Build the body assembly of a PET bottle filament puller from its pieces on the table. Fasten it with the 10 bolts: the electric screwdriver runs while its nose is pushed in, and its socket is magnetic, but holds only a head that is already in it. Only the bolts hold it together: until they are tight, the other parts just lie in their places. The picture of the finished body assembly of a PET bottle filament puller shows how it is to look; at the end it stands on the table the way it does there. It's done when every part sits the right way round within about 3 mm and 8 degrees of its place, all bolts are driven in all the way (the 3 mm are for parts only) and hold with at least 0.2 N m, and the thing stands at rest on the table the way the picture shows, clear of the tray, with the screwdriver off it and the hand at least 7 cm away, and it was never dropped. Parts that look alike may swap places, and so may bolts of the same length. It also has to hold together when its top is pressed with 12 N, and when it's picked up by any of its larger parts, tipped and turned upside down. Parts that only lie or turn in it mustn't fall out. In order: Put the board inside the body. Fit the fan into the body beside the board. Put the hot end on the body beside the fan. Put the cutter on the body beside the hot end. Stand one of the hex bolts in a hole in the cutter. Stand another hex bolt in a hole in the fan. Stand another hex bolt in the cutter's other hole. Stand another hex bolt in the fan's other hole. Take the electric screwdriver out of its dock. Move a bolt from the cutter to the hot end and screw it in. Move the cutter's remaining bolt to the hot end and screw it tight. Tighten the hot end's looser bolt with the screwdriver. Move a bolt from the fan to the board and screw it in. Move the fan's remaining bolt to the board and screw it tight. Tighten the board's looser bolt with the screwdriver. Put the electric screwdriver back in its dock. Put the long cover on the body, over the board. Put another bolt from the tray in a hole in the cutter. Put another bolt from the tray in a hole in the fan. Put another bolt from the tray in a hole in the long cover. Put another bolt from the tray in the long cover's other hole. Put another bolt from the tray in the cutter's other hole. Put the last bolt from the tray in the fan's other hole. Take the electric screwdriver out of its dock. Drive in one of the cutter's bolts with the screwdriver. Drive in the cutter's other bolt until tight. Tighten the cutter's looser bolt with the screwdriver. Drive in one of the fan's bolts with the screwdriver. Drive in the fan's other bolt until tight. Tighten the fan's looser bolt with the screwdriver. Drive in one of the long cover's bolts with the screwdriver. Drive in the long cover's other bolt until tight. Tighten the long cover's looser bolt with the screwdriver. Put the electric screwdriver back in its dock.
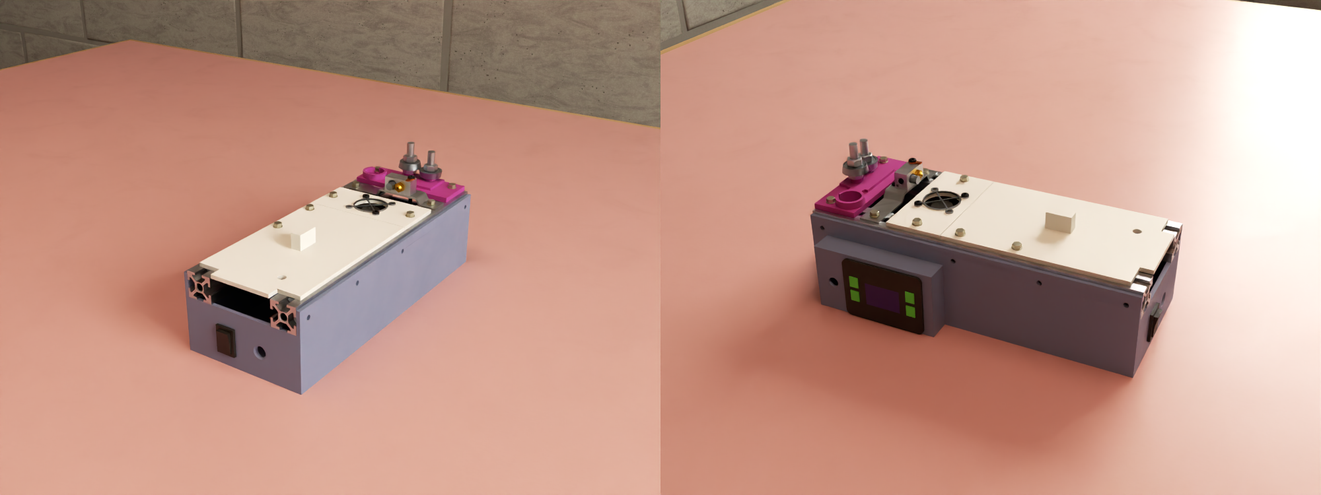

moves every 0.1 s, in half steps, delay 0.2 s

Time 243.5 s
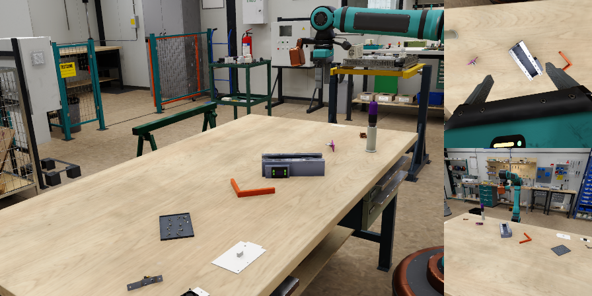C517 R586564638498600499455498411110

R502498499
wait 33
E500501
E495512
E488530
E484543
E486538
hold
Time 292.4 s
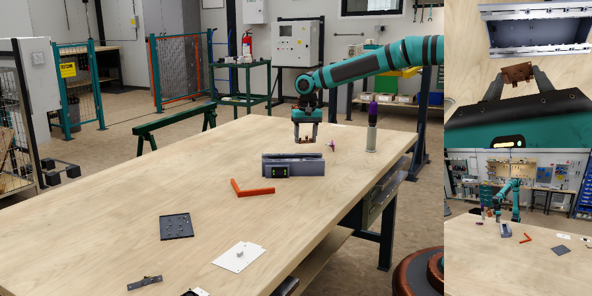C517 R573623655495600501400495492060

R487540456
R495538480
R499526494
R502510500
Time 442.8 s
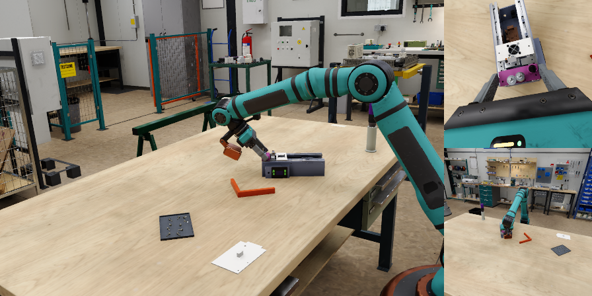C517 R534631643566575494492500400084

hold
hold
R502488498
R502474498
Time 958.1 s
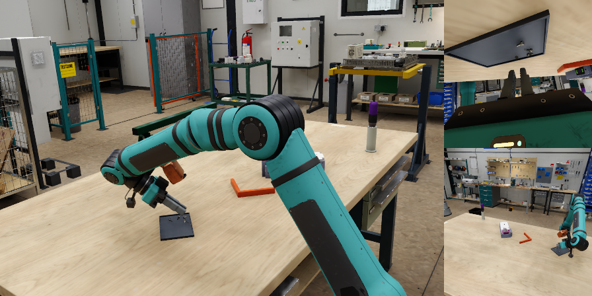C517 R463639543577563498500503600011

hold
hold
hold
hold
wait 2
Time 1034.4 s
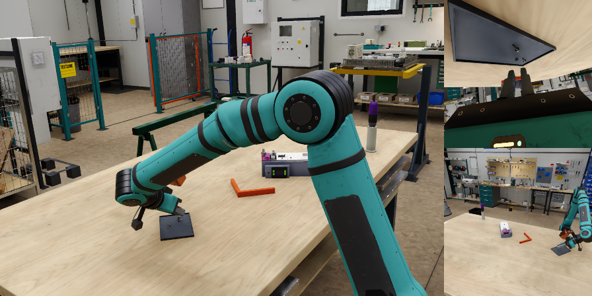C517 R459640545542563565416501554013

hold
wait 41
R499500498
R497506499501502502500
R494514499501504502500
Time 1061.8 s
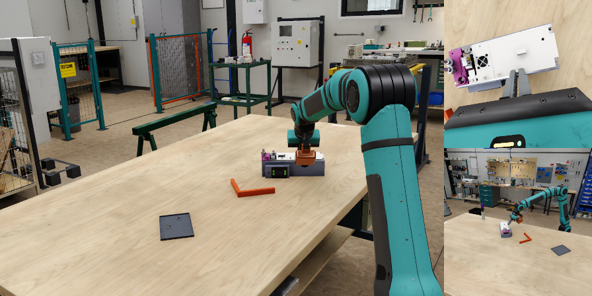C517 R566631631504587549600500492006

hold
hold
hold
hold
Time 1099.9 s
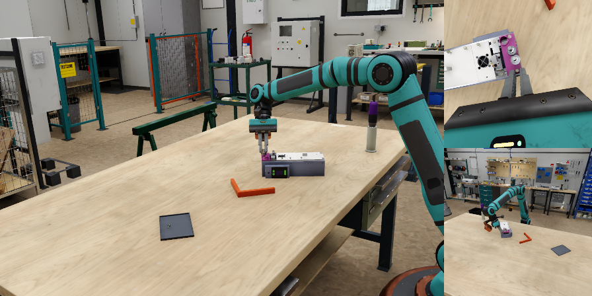C517 R532631654496589455400499508010

R490434481500488506500
R475430462499476514500
R452444435498458526500
R436462411497444538500
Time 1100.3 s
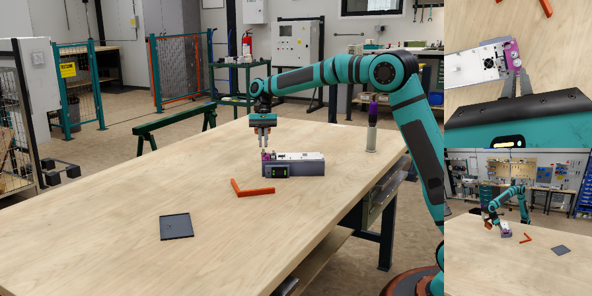C517 R531623652496589455400498504010

R426480395496434546500
R426494387496430548500
R425504385496430549500
R423512385497430550504
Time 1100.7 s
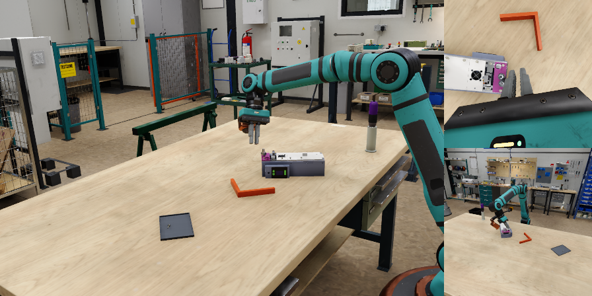C517 R520617637492587452407476472010

R421516385496432552500
R422520386497434551497
R422520388498436551500
R423518389499436552500
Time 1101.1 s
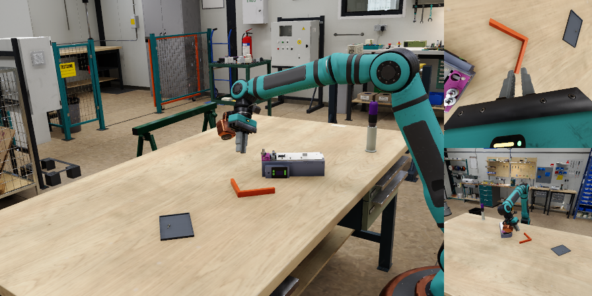C517 R507619618488584447437452439014

R425516387499436554500
R424518388500438554500
R424520388501438554500
R424522388500440553500
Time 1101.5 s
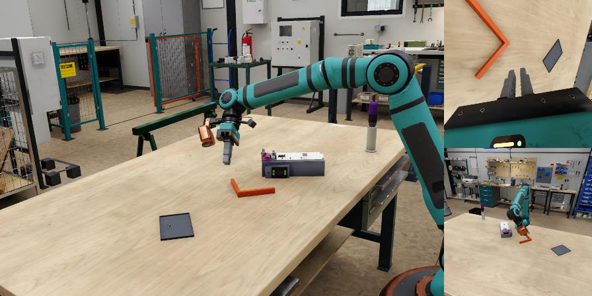C517 R494622598485580441482439422011

R426520386500440554500
R426518388500442555500
R428516388500444556500
R426518388501444555500
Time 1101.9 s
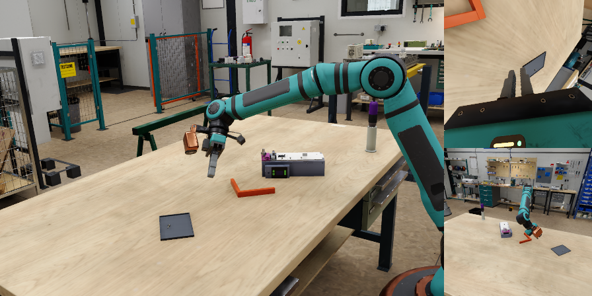C517 R481626579482575436530443424011

R427516387502446556500
R426514385503446557500
R427514387502450557500
R427516392501450556500
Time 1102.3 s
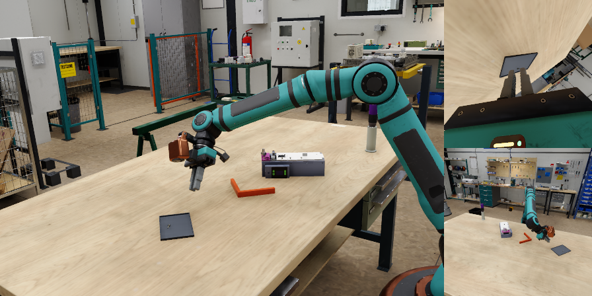C517 R468629560480570431569461440011

R435526404502456551500
R443538415501462545500
R461544441501474532500
R479548467499486520500
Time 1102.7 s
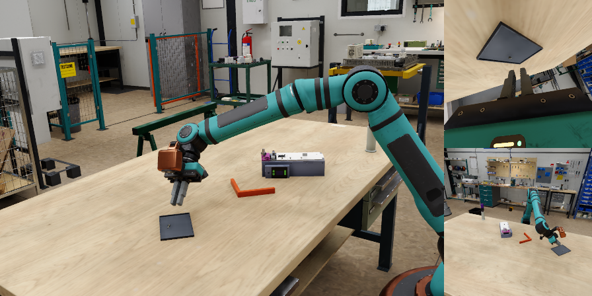C517 R456633542479565427592488463011

R492534490
R500518500
R502504499500500500500
hold
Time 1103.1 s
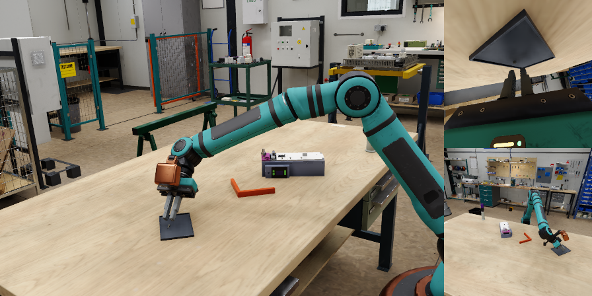C517 R452641536478563425596499471011

hold
hold
R502496501
hold
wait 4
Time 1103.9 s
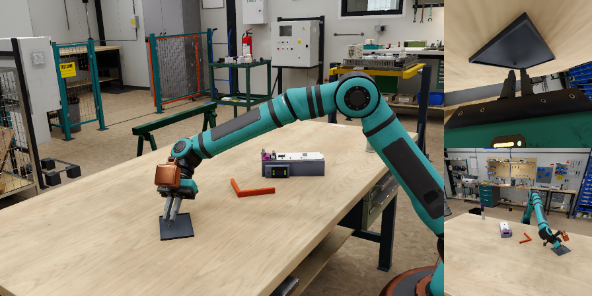C517 R452642536478563425596499471011

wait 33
R501502502500496500500
R501510502500488500500
R498520501500484500500
R498520501
R502516500
hold
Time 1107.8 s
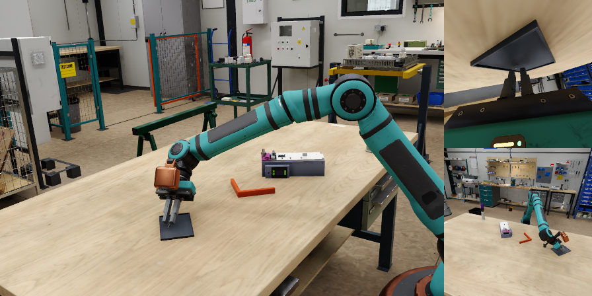C517 R451644536483563424597499477011

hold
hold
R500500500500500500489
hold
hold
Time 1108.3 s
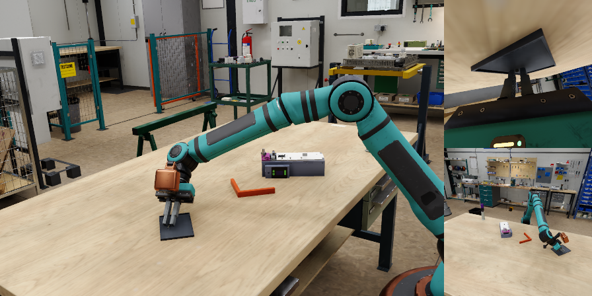C517 R451645536484563424598499478011

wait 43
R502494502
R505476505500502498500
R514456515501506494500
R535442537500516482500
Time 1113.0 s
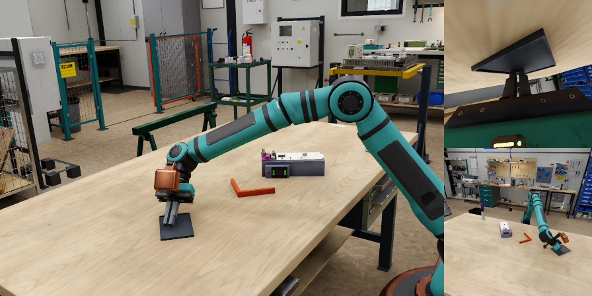C517 R451645536484563424598499478006

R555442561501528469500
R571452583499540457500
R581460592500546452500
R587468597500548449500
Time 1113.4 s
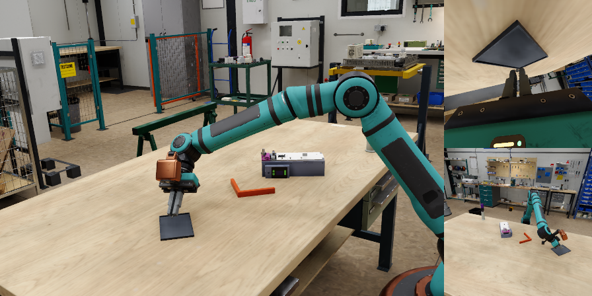C517 R456638541484564425595490471007

R589474599502550448500
R589474601502550448500
R587476602502552447500
R588476601501552449500
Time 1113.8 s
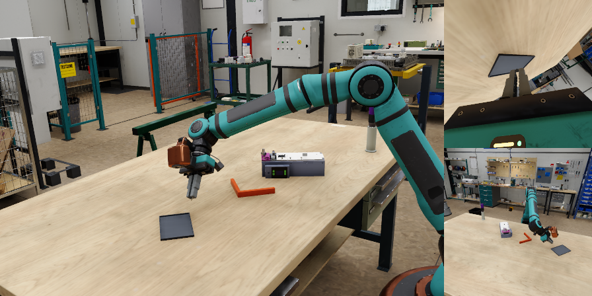C517 R470632557483568429576463447006

R587476600501554449500
R585476603502556450500
R586478604502556448500
R587478604501556449500
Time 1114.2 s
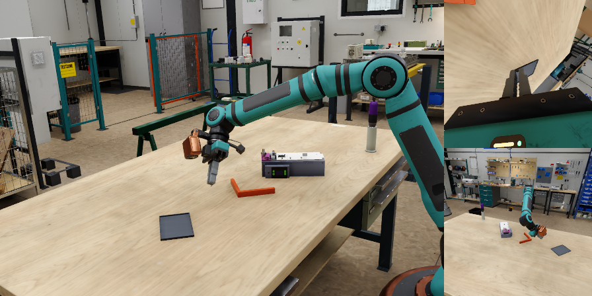C517 R485628575483573434541444428006

R588476602502558451500
R586474601503558452500
R585474600502560452500
R587476601501560451500
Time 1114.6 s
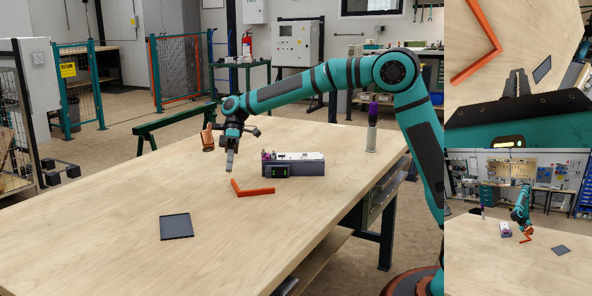C517 R499624592485578439497438422006

R590474602503562453500
R591474602502562452500
R590474603504562453500
R588478601503564453500
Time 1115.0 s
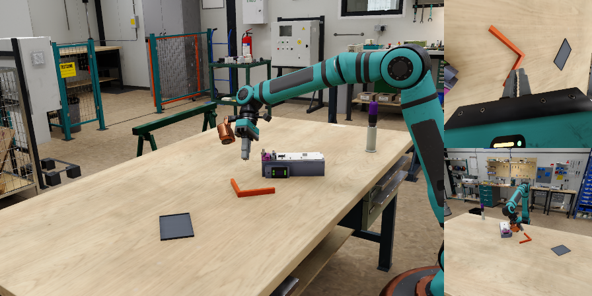C517 R514620610487581444452445432006

R587478601503564453500
R585480600502566453500
R583486601503564454500
R582496598504564456500
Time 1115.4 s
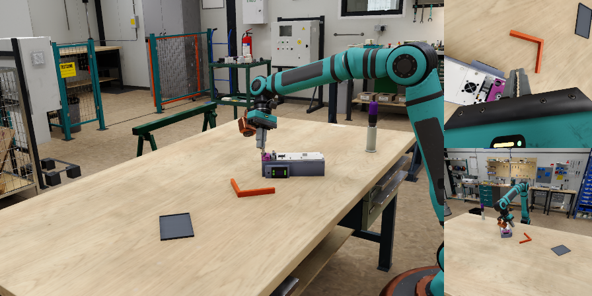C517 R529617628489585449417464457006

R579510592505560460500
R565532572504550466500
R549552551504536474500
R526560526
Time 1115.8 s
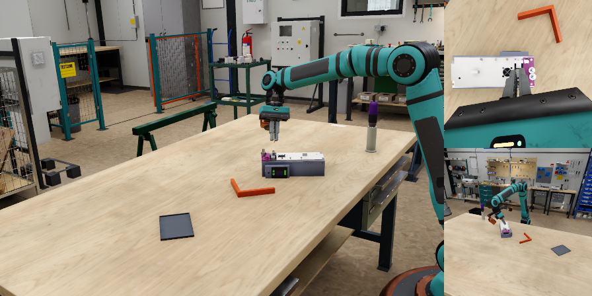C517 R543616645493588453401488493006

R511552511
R502532500
R500514498500500500500
hold
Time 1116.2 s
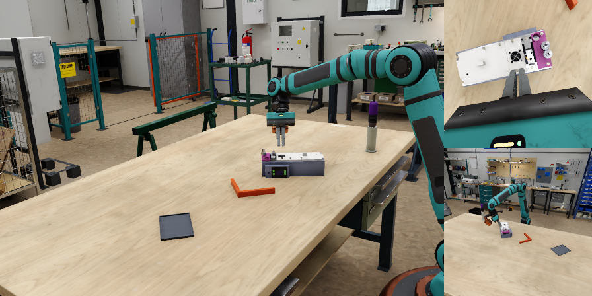C517 R549625652496589454400500509006

hold
hold
hold
hold
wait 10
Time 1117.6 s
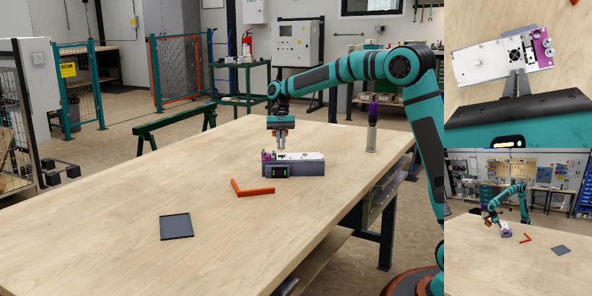C517 R549628652496589454400500509006

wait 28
R502502498
R500508498
R500510498
R500510498
R502506498
R502506500
